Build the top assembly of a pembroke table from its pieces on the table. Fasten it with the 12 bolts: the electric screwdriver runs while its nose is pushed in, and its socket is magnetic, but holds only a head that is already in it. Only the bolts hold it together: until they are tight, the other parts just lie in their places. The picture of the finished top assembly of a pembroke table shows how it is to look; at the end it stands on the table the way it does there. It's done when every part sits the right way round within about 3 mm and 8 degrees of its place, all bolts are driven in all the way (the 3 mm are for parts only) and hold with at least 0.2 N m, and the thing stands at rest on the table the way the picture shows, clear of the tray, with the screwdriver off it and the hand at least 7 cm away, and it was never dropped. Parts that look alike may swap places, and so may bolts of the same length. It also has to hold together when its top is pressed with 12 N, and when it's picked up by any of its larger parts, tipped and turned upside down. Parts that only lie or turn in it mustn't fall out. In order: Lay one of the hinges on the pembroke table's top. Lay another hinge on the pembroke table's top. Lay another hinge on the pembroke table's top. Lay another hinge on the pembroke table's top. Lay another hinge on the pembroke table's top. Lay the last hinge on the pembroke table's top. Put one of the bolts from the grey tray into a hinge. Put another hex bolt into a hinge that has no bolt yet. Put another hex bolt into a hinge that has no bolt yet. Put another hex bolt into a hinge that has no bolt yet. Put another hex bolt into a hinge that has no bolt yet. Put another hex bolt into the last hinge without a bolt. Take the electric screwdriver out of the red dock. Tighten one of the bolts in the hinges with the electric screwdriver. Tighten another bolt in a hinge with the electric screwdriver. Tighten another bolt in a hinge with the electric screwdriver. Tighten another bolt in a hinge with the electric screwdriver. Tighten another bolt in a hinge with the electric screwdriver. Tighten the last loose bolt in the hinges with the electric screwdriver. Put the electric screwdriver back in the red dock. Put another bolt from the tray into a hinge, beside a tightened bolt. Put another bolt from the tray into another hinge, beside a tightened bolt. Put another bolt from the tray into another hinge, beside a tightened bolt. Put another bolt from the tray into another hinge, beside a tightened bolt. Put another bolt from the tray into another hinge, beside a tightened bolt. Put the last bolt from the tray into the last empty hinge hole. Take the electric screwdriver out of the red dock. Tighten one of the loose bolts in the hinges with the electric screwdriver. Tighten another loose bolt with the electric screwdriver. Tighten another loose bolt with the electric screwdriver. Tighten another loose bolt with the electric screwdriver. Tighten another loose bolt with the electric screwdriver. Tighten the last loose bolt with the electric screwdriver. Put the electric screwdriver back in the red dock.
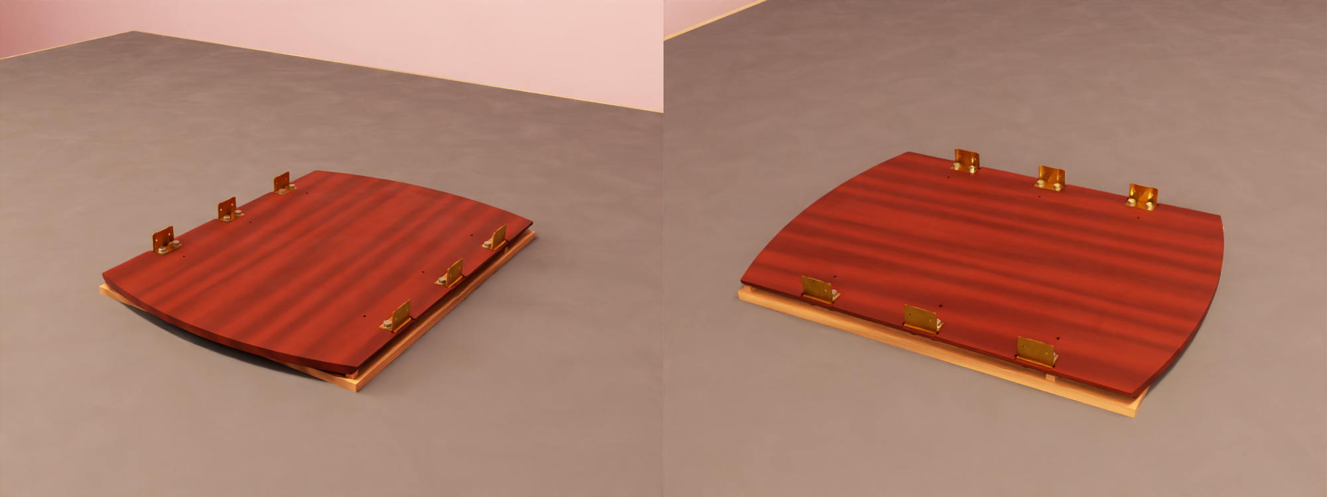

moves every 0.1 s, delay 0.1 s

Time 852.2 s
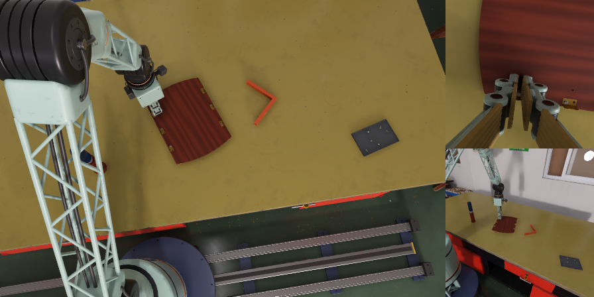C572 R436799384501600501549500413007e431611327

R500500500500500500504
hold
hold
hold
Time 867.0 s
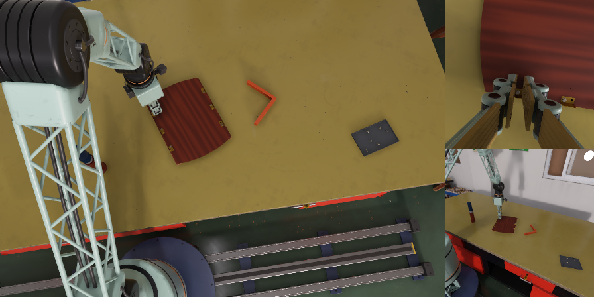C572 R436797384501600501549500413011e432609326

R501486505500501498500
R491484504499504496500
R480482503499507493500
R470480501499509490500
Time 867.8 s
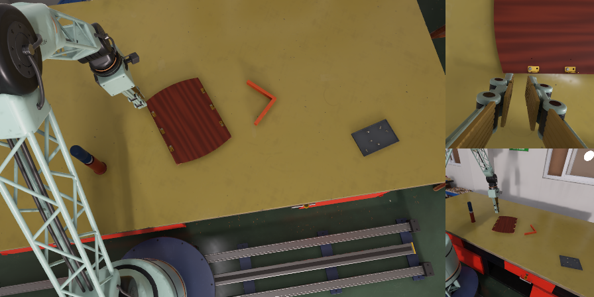C572 R422782386518598498533492406028e414604318

R466478491498513487500
R468480489497513487500
R468482487497513487500
R470483486497513486500
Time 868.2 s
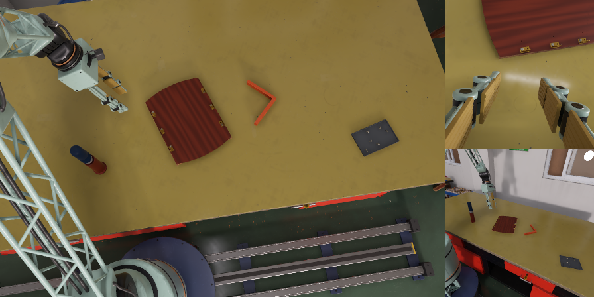C572 R408772382535593491513486402061e399604315

R471484484497513486500
R472486483497513486500
R473487482496514487500
R474487481496514487500
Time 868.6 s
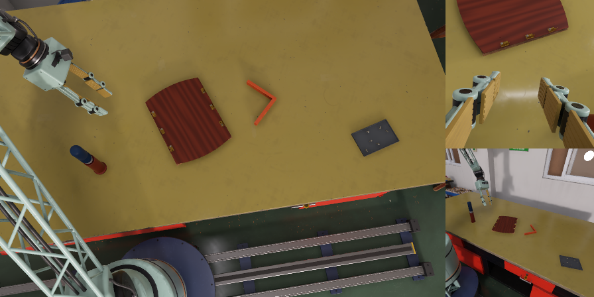C572 R396765376549585482491484402061e386608316

R476487480496514486500
R477487478497514486500
R478488477497514486500
R479490474496514486500
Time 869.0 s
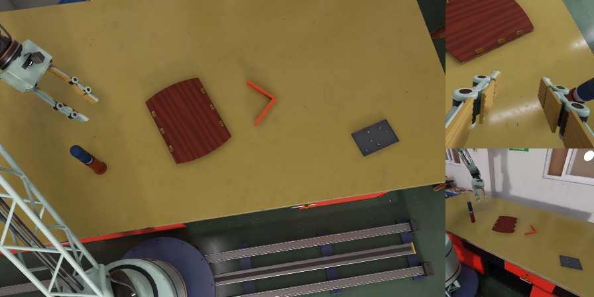C572 R386759368560574470469486406061e374613318

R480492473496514486500
R483493470496514486500
R486493467496514486500
R489496466496514487500
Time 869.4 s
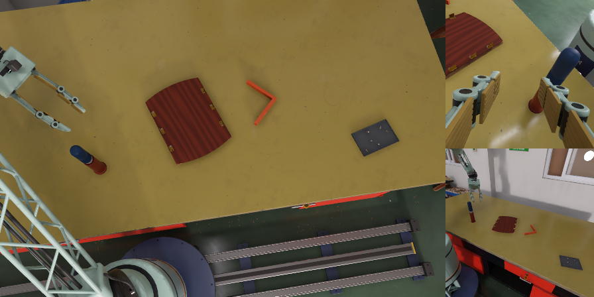C572 R377755357566561457450492414061e365620321

R492499467496513488500
R500504470496510491500
R508510473497508494500
R516513475
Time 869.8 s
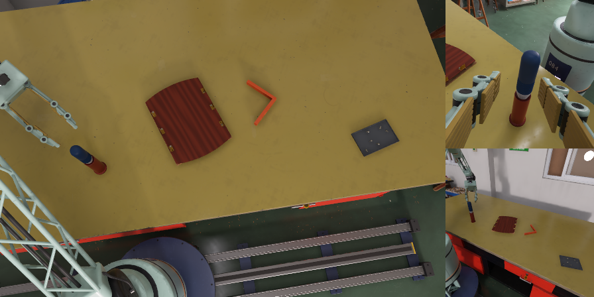C572 R374754344567549445437500423061e360625323

R520516477
R520515480
R517512484
R512508489
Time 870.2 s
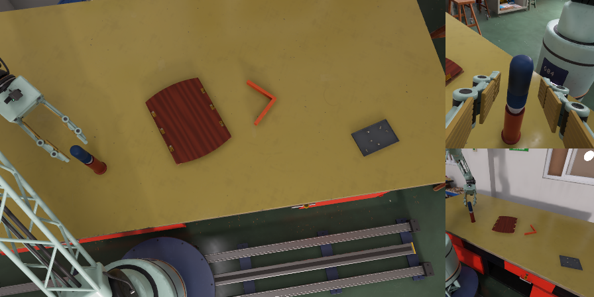C572 R382760334567546442434501425061e362625325

R507505495
hold
R500500500
hold
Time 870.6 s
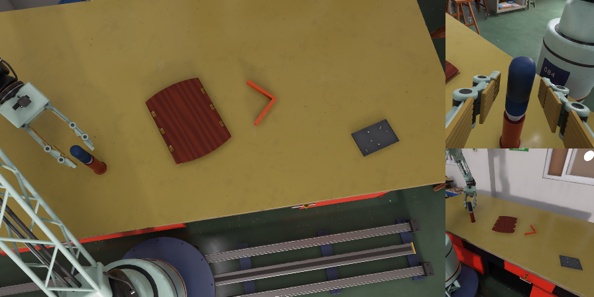C572 R385762331566546441433500425061e363624325

hold
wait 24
R500500500500500500460
R500500500500500500460
R500500500500500500460
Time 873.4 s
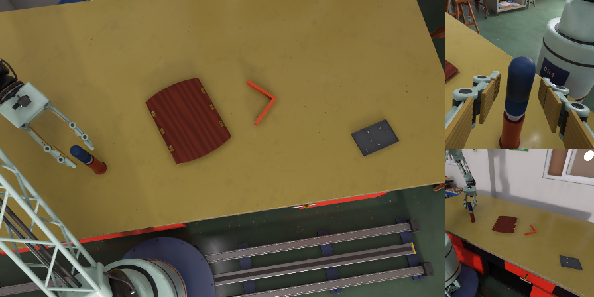C572 R385762331566547441433500425061e363624325

R500500500500500500460
R500500500500500500460
R500500499500500500490
R500500499500500500490
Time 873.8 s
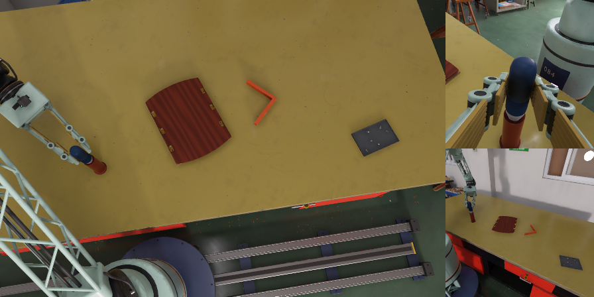C572 R385762331566547441433500425036e363624325

R500500499499500500490
hold
hold
hold
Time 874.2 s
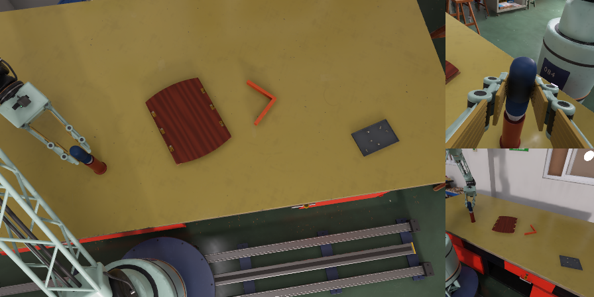C572 R385762331566547441434500425036e363624325

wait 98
R500496499
R500490499
R500477500
R501464501
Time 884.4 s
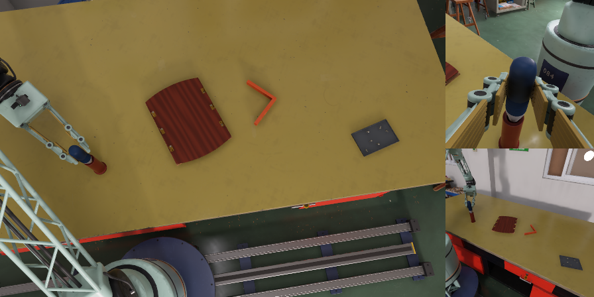C572 R385760331566546441434500425036e363623324

R501456501
R502454500
R501454500
R500454500
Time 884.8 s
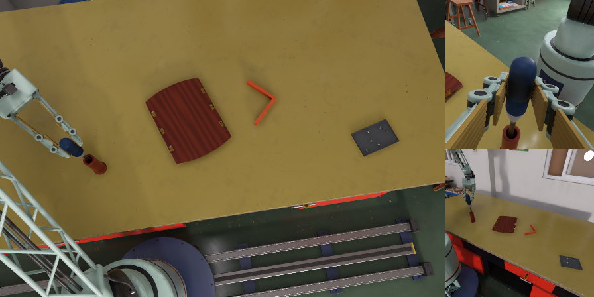C572 R386739331565548442433500425036e371611313

R501460502
R505469505
R514487514
R522503523
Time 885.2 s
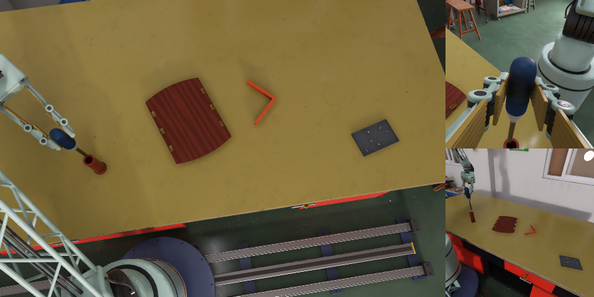C572 R387726333565548442433500425036e375605307

R528515532
R531518537
R532518539
R533518540501498500500
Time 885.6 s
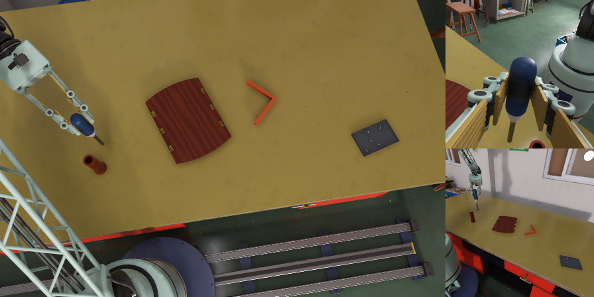C572 R399732346565546439432499427036e379611318

R534518539
R536518537
R537518536
R538518536
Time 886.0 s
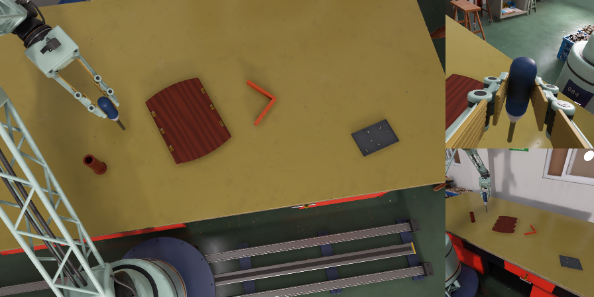C572 R413740362564546439432498427036e386619330

R537518537501497500500
R536518537
R532518536
R529517532
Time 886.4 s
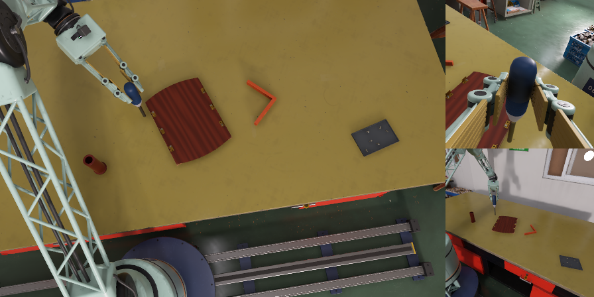C572 R429747377564546439432498427036e394628341

R520515523
R509512513
R500511505
R495512500
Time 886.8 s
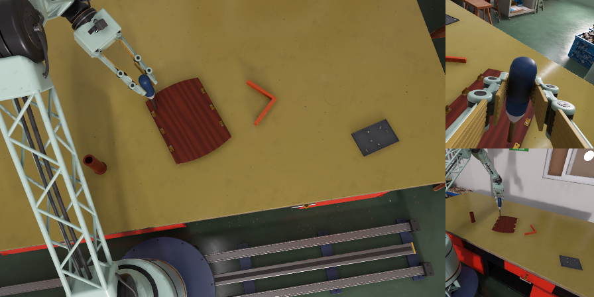C572 R436753385565546440433498426036e399636349

R494509498
R496505498
hold
R499500500
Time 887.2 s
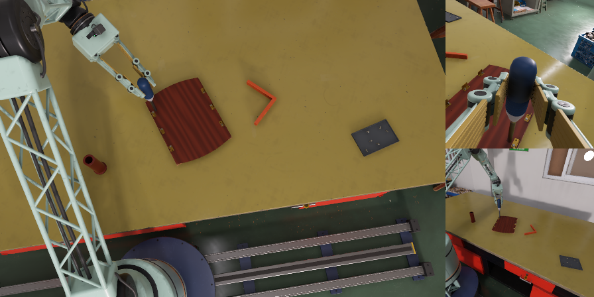C572 R434757385566546441434499425036e397637350

hold
hold
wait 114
R497501499
R494503497
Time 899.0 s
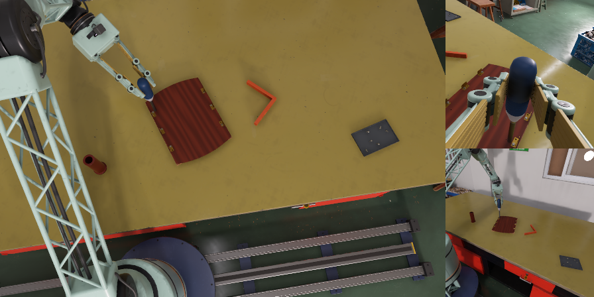C572 R434757385566547441434499425036e397637350

R493503497
R495501498
R498500499
R500500499
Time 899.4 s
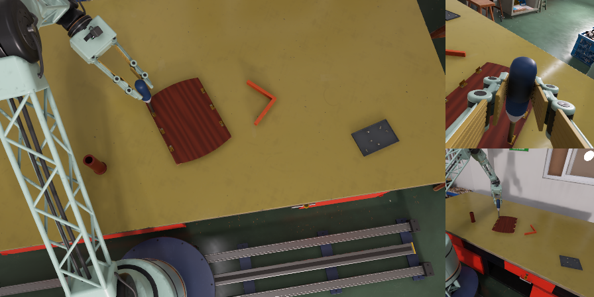C572 R432758384566546441434499425036e395637349

R500501500
hold
hold
R500500500
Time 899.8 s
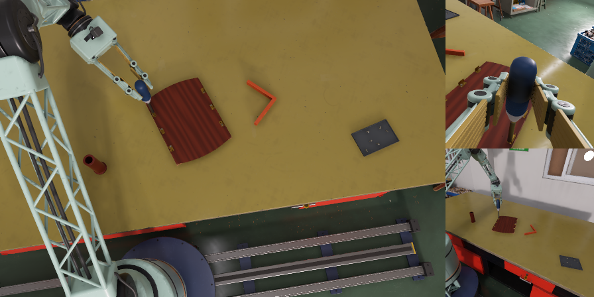C572 R432758384566547441434499425036e395638350

hold
hold
hold
hold
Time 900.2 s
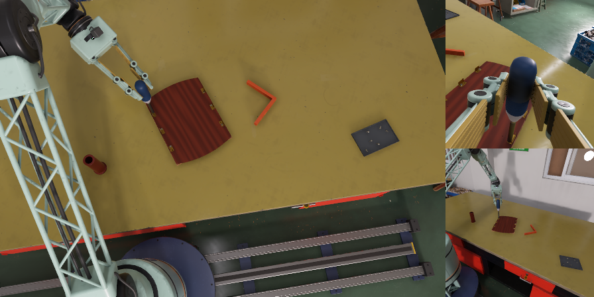C572 R432759384566547441434499425036e395638350

hold
hold
R500499499
hold
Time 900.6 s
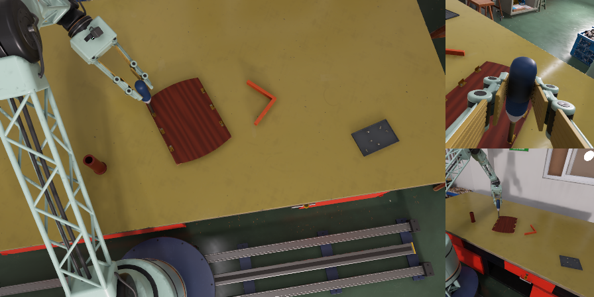C572 R432759384566547441434499425036e395638350

R501499499
hold
hold
R499500501
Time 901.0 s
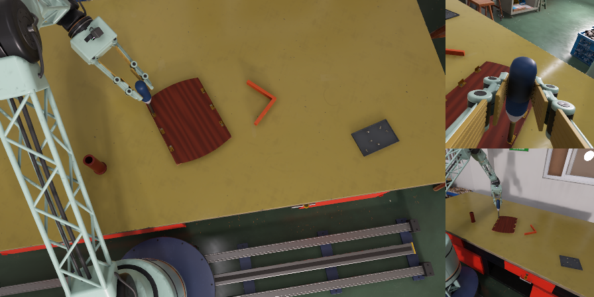C572 R432759383566547441434499425036e395637349

R499500501
hold
hold
R500499500
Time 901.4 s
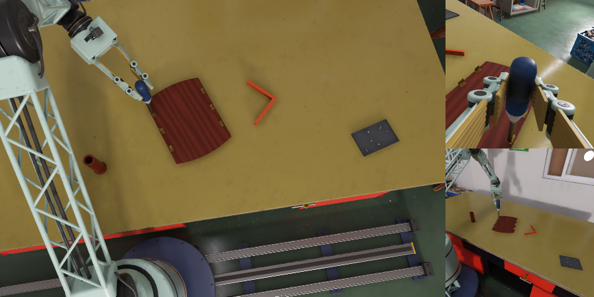C572 R432759383566547441434499425036e395638350

hold
hold
hold
hold
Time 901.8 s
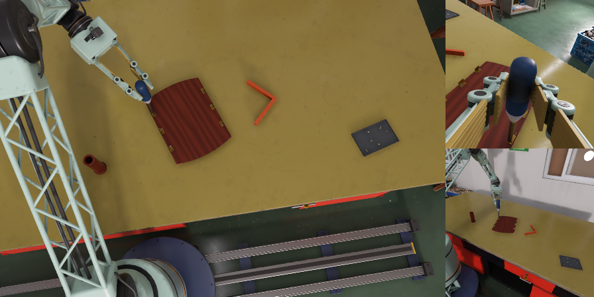C572 R432759383566547441434499425036e395638350

hold
hold
hold
hold
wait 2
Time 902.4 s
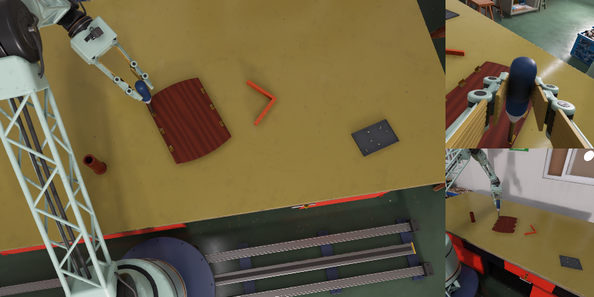C572 R432759383566547441434499425036e395638350

hold
hold
hold
hold
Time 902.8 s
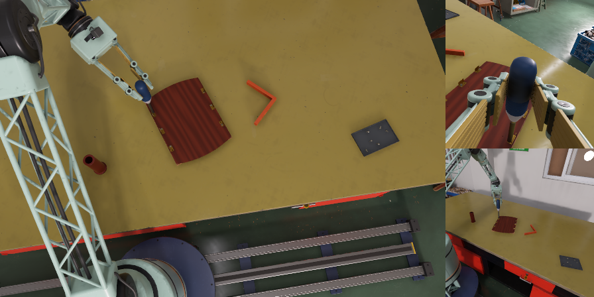C572 R432759383566547441434499425036e395638350

hold
hold
hold
hold
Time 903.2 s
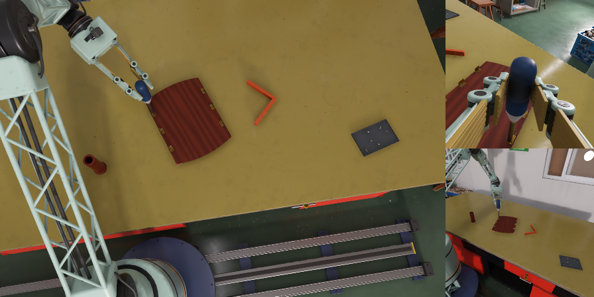C572 R432759383566547441434499425036e395638350

hold
hold
hold
hold
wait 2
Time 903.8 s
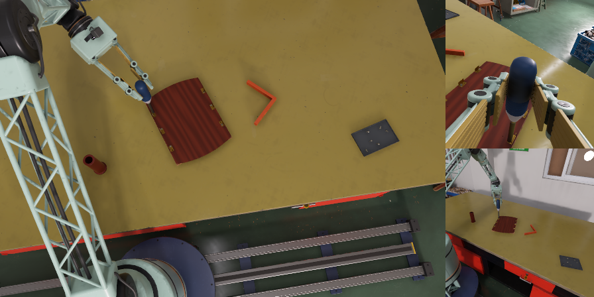C572 R432759383566547441434499425036e395638350

hold
hold
hold
hold
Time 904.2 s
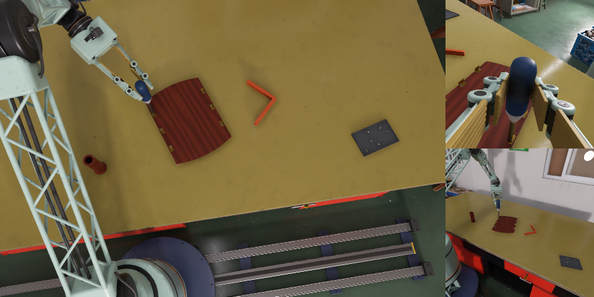C572 R432759383566547441434499425036e395638350

hold
hold
hold
hold
hold
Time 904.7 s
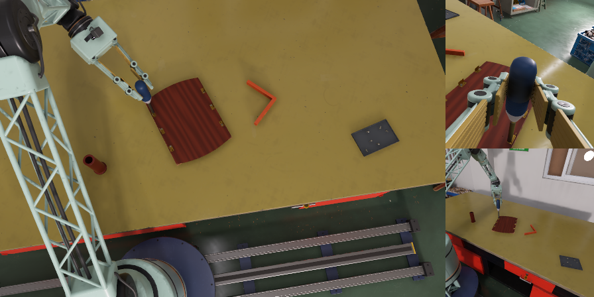C572 R432759383566547441434499425036e395638350

hold
hold
hold
hold
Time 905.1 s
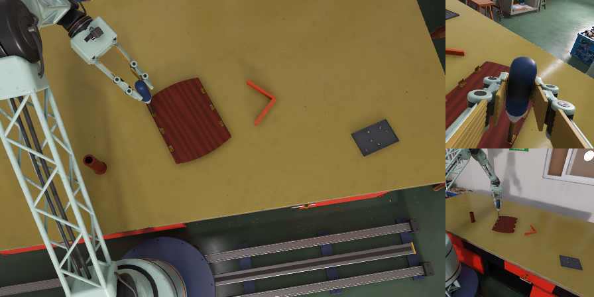C572 R432759383566547441434499425036e395638350

hold
hold
hold
hold
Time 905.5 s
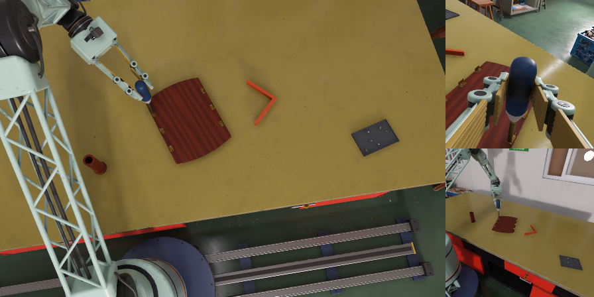C572 R432759383566547441434499425036e395638350

hold
hold
hold
hold
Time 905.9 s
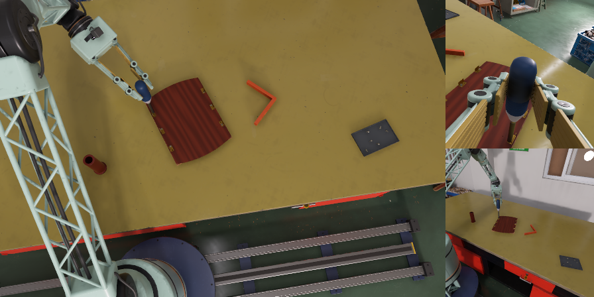C572 R432759383566547441434499425036e395638350

hold
hold
hold
hold
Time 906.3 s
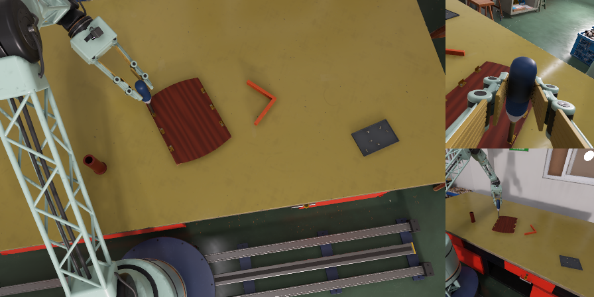C572 R432759383566547441434499425036e395638350

hold
hold
hold
hold
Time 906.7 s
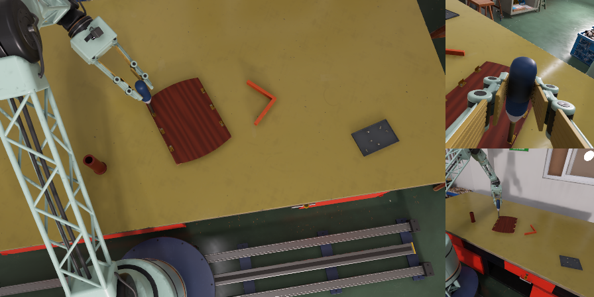C572 R432759383566547441434499425036e395638350

hold
hold
hold
hold
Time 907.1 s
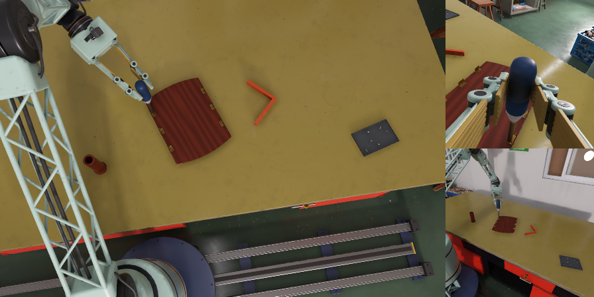C572 R432759383566547441434499425036e395638350

hold
hold
hold
hold
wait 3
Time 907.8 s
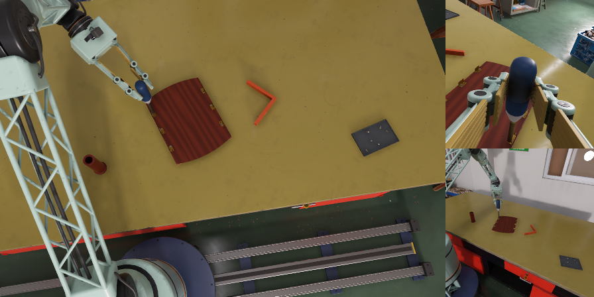C572 R432759383566547441434499425036e395638350

hold
hold
hold
hold
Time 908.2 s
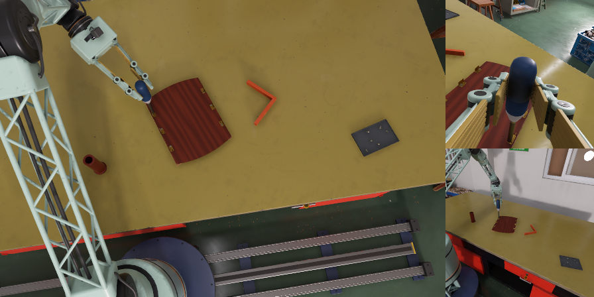C572 R432759383566547441434499425036e395638350

hold
hold
hold
hold
